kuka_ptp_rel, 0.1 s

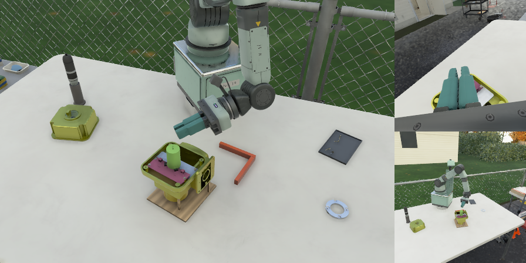R joints -78 46 5 119 -92 77 -16, 273 365 244, 96 -5 -28, -6 -100 0, 6. Camera 514 995 810, -32 -69 -65, -91 42 0

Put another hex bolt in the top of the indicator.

PTP_REL {A1 0.19, A2 0.77, A3 -0.54, A4 0.14, A5 -1.57, A6 -0.07, A7 0.98}
GRIP(0.0)
